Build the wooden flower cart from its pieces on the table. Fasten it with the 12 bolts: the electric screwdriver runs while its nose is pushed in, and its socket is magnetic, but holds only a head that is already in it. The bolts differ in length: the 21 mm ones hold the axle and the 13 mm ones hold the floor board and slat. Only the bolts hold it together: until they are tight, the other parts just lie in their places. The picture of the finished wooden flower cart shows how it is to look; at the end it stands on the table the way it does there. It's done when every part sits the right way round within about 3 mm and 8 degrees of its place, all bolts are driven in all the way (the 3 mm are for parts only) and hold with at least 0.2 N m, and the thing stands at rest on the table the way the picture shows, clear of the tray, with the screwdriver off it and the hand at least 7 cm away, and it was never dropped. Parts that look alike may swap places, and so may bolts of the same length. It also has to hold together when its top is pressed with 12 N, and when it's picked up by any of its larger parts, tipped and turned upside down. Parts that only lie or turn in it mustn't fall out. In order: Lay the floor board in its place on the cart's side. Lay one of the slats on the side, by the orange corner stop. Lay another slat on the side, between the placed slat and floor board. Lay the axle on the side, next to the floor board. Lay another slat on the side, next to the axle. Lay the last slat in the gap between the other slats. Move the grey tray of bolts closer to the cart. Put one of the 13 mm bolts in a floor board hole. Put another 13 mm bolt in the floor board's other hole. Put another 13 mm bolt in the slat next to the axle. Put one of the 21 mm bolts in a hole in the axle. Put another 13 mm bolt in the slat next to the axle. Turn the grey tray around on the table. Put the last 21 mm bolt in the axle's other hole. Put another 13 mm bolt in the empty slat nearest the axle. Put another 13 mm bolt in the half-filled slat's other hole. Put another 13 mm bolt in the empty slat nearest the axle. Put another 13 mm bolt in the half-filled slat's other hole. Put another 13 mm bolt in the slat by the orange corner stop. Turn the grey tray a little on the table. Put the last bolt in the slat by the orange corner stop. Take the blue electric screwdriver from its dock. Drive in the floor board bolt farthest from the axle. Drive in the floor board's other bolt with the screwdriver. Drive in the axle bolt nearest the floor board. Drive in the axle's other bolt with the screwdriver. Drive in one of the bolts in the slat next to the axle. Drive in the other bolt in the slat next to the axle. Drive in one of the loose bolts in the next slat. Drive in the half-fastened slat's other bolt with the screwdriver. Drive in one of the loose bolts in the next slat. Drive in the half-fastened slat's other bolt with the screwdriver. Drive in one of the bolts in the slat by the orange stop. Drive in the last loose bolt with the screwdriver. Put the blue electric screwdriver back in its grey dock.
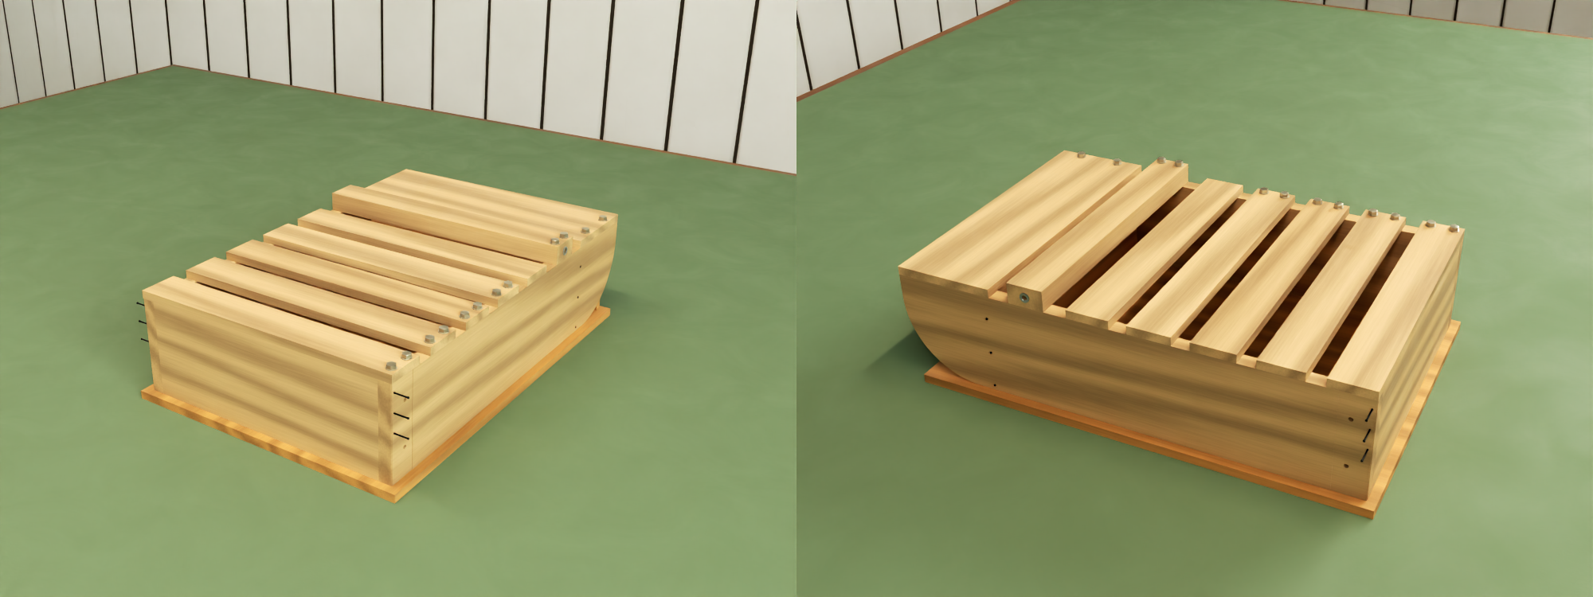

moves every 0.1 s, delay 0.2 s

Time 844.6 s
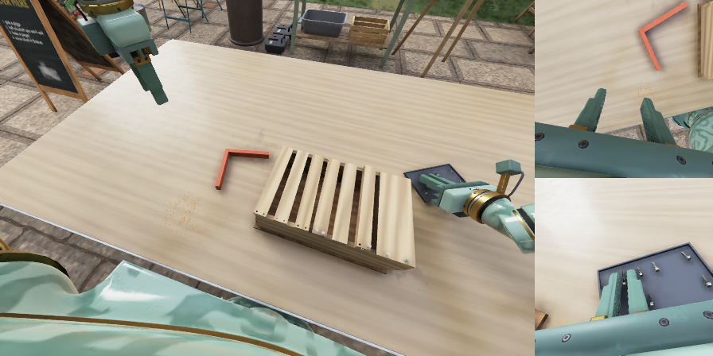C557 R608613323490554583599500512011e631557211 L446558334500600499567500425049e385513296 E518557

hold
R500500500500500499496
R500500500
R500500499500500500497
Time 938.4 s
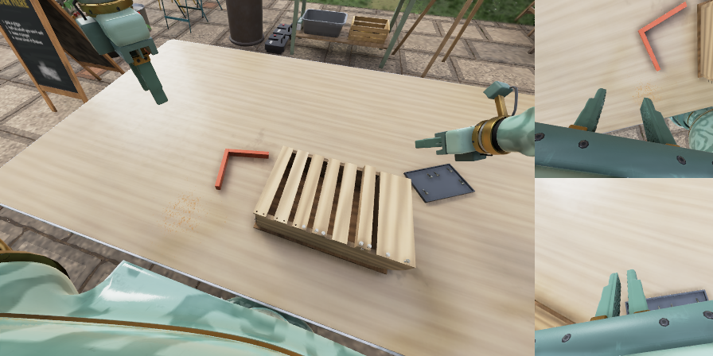C557 R602594338483573566597501525011e628550231 L444555336500600499567500426049e384510298 E518557

R522519479514499503500
R516517482510500502500
R510514488506500501500
R505510494503500501500
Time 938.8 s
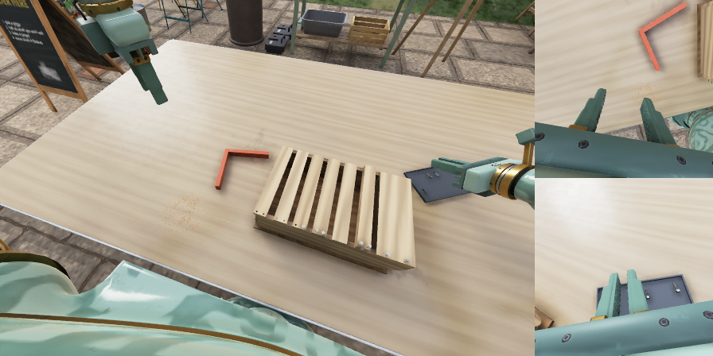C557 R613605327480557579597500525011e631556213 L446558334500600499567500425049e385513296 E518557

R501506498
hold
hold
hold
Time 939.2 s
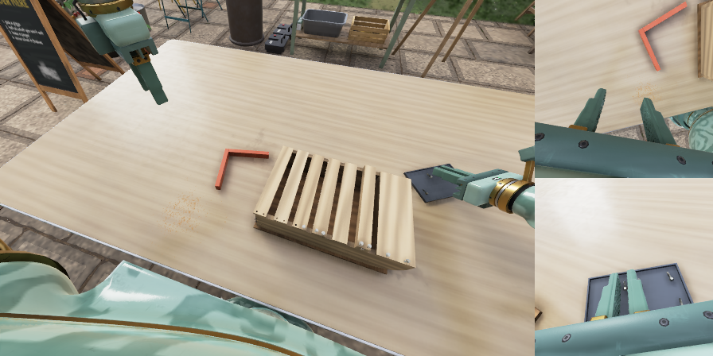C557 R613605328479555581597500526011e630554214 L444554336500600499567500426049e384510298 E518557

R500499500
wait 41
R500500499
R499503500
R498506500
R498508500
R499509499501499500500
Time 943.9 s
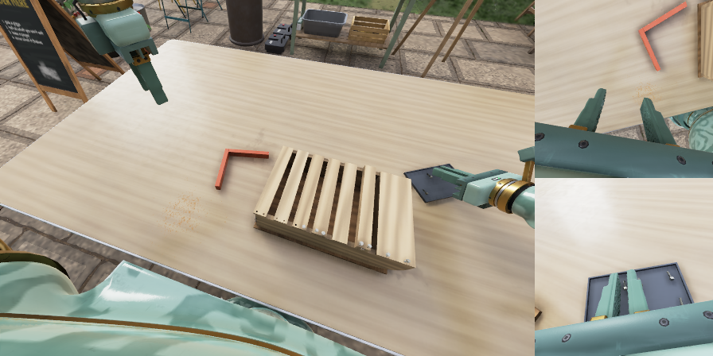C557 R614609325479555581597500525011e631558211 L446558334500600499567500425049e385513296 E518557

R499507499
R499505500
R499504500
hold
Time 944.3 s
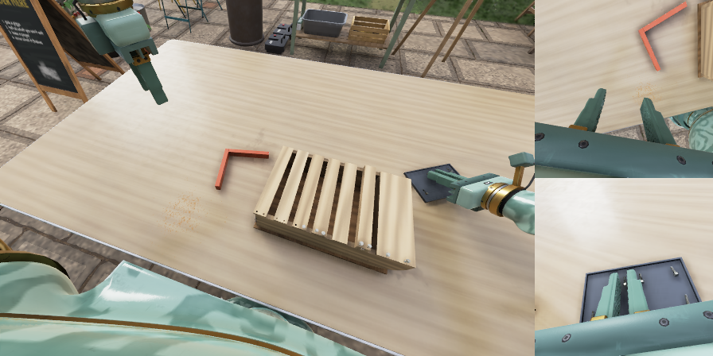C557 R614612325478554581596500526011e631559212 L446558334500600499567500425049e385513296 E518557

hold
R500500500500500500496
hold
hold
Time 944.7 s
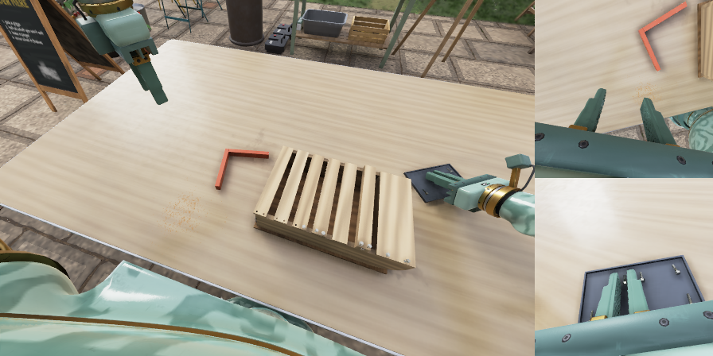C557 R613613325478554581596500526011e630559212 L446558334500600499567500425049e385513296 E518557

R500500500500500500497
hold
hold
hold
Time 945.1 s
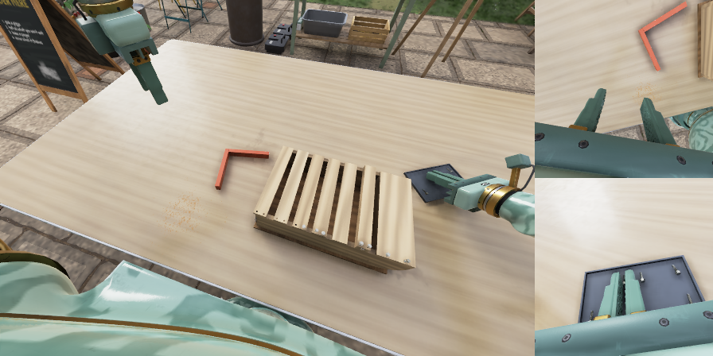C557 R613613325478554581596500526006e630560212 L446558334500600499567500425049e385513296 E518557

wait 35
R500498500
R500494500
R498487498499500499500
R495481496498500499500
R489476494495500499500
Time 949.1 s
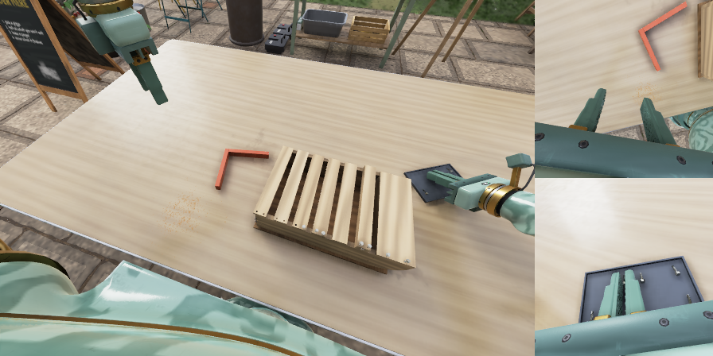C557 R612609328478554581596500527006e630555214 L444555336500600499567500426049e384510298 E518557

R482471493492500499500
R475468491490500499500
R469468488488500498500
R464469487486500497500
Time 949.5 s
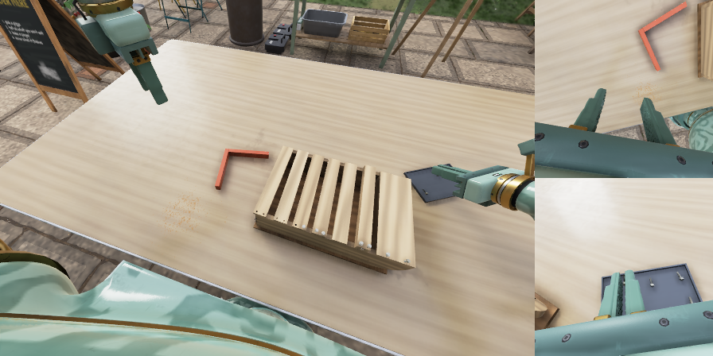C557 R608601323479562576597500526006e632553211 L446558334500600499567500425049e385513296 E518557

R461471488485500497500
R459472487485500498500
R457473484484500498500
R456474482483500497500e494484540
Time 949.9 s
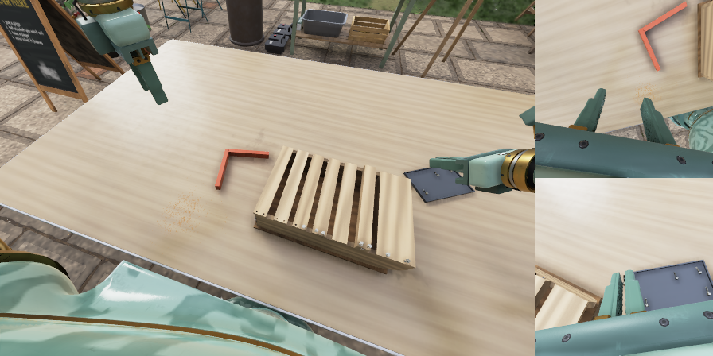C557 R593588318483576563597501525006e632549219 L446558334500600499567500425049e385513296 E518557

R457476481482500497500
R456479481482500497500
R453484480481500496500
R453489481481500496500
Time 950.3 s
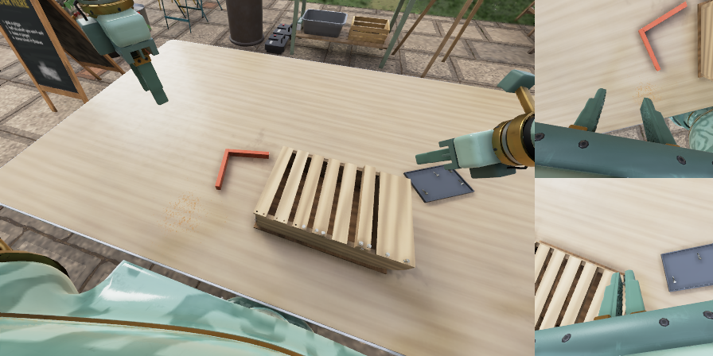C557 R575578310487589543597504523006e629542236 L446558334500600499567500425049e385513296 E518557

R454493481481500496500
R454498480480500496500
R453501479480500496500
R452504479481500496500
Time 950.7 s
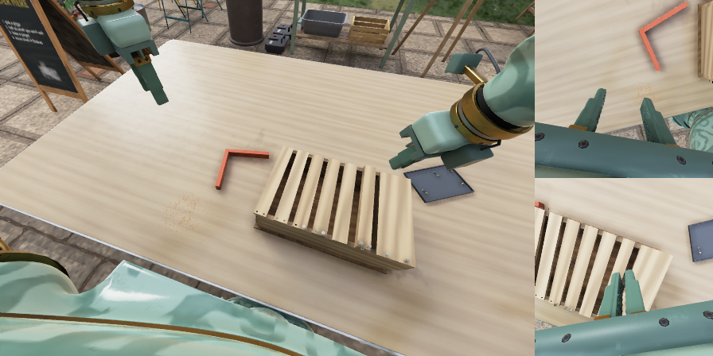C557 R555574302493598517598504521006e617535257 L446558334500600499567500425049e385513296 E518557

R452507479482500496500
R454511480482500496500
R457514481482501496500
R460518481484501497500
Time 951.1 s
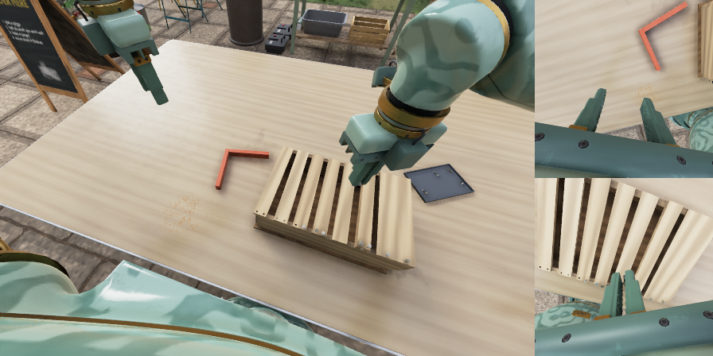C557 R535576293499599489598503520006e599534274 L446558334500600499567500425049e385513296 E518557

R464521481486501497500
R472522486489500498500
R479522491492500499500
R488518495496500499500
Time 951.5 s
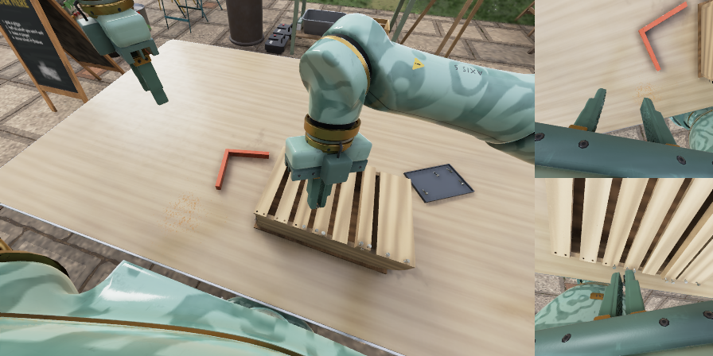C557 R518585286505594466598502518006e583541282 L446558334500600499567500425049e385513296 E518557

R495514498
R498509499500500500500
R499505499
R500502500
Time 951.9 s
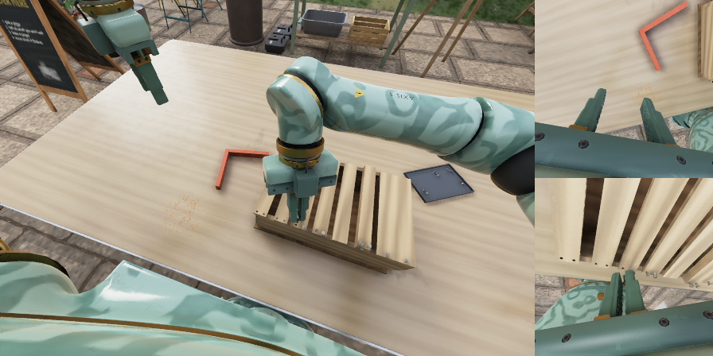C557 R514592284506592461598501518006e579545283 L446558334500600499567500425049e385513296 E518557

R500501500500500501500
hold
hold
hold
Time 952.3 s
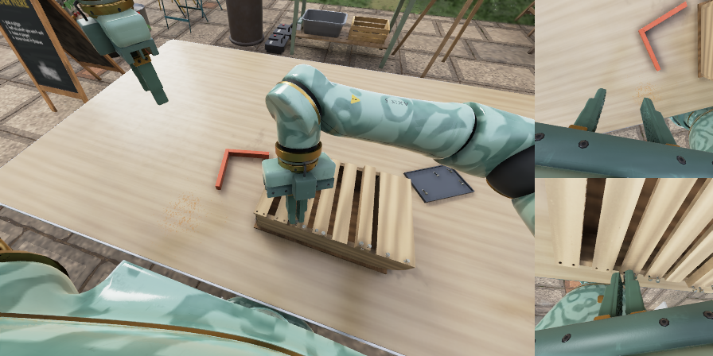C557 R514593284505592461598502518006e579546283 L446558334500600499567500425049e385513296 E518557

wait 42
R500501500
R501502501
R501502500
hold
R500501498
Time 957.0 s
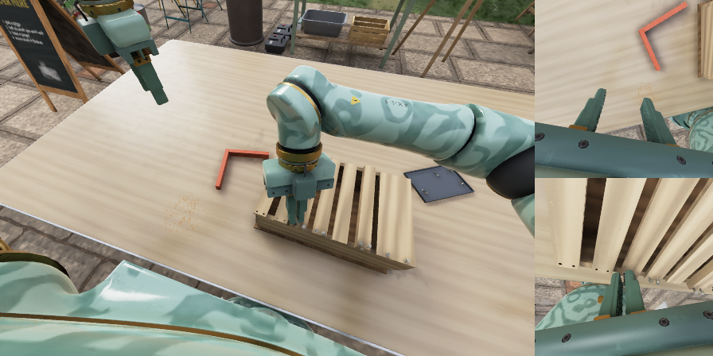C557 R514594285505592461598502518006e580546283 L446558334500600499567500425049e385513296 E518557

hold
hold
R500500498
hold
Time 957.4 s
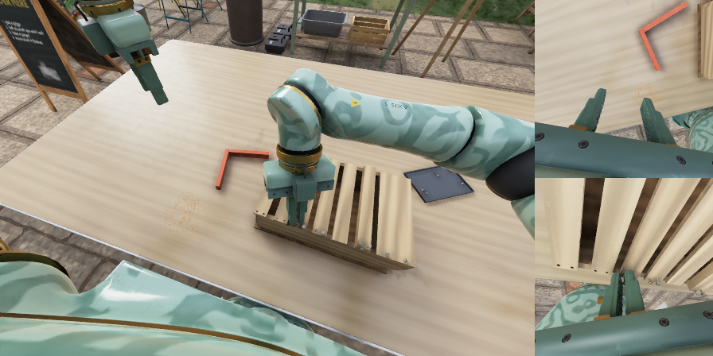C557 R514594284505592461598502518006e580547283 L446558334500600499567500425049e385513296 E518557

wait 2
R500501499
hold
R500501500
R500502500
hold
